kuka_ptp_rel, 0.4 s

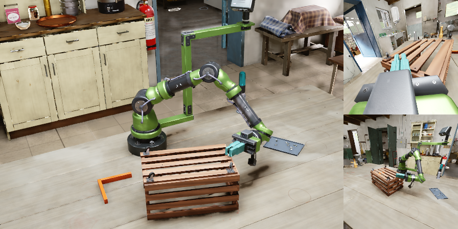R joints -54 57 -14 84 -114 128 93, 431 147 170, 37 -92 12, -93 -38 -1, 6. Camera 1514 -548 981, -81 36 -46, 42 90 -4

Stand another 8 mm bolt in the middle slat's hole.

PTP_REL {A1 0.11, A2 0.45, A3 0.16, A4 -0.15, A5 0.10, A6 -0.03, A7 0.35}
GRIP(0.0)
